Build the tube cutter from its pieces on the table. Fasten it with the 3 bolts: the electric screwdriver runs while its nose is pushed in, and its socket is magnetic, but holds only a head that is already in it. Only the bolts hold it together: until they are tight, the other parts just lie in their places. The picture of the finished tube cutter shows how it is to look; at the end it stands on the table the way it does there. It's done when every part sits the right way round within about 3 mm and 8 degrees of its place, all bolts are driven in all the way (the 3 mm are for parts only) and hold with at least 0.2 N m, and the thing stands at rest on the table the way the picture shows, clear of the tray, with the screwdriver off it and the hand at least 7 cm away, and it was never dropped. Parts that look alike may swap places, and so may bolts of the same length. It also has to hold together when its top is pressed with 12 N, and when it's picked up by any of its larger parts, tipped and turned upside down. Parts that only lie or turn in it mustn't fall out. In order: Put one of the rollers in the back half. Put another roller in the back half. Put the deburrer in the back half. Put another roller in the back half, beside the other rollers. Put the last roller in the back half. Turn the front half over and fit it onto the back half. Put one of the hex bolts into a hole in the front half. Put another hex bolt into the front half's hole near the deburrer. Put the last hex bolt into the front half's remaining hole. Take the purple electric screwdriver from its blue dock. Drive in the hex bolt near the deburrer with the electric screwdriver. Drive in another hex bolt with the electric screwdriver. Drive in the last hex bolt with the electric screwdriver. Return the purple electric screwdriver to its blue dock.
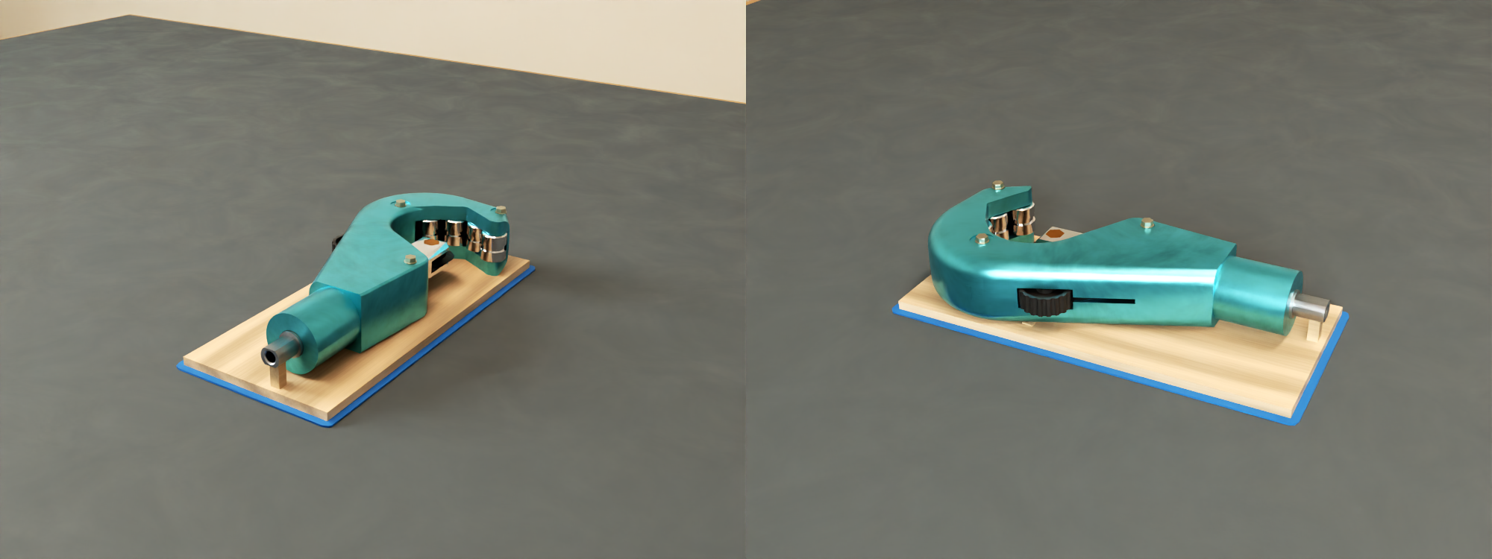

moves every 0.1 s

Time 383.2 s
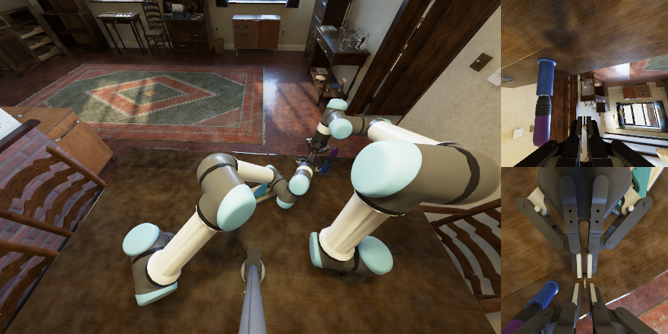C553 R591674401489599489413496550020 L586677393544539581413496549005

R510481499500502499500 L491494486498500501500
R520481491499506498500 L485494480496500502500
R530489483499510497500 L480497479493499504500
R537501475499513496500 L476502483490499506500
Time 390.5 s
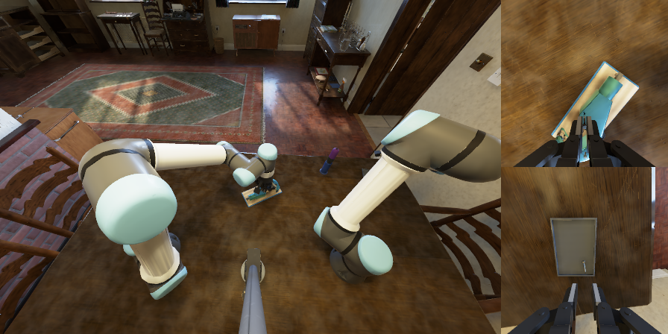C553 R705698397516599494529501596020 L522694356501600500412501548005

L501504500501500501500
L500505500
L500505500501500500500
L500505500
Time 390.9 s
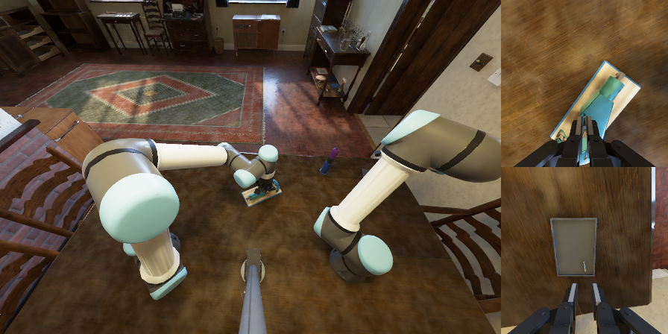C553 R705698397516599494529501596020 L522696356500600501412500548005

L500503500
L500502500
L500503500
L500504500
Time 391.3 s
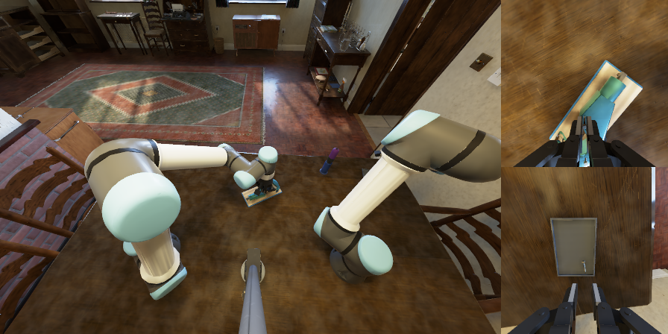C553 R705698397516599494529501596020 L522697356501600501412500548005

L500505500
L500505500
L500505500
L500506500
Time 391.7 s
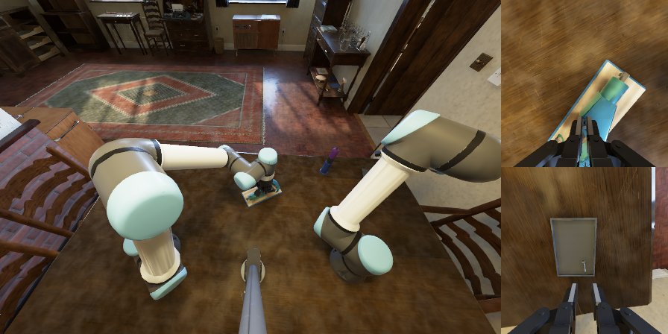C553 R705698397516599494529501596020 L522699356500600501412500548005

L500506500
L500504500
hold
hold
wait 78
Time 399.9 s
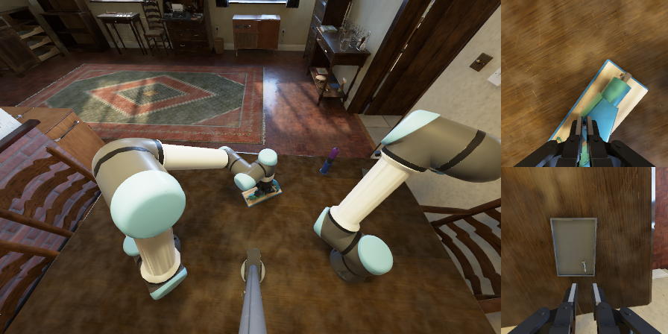C553 R705698397516599494529501596020 L522701356500600501412500548005

hold
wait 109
L500501500500500500514
L500501500500500500508
hold
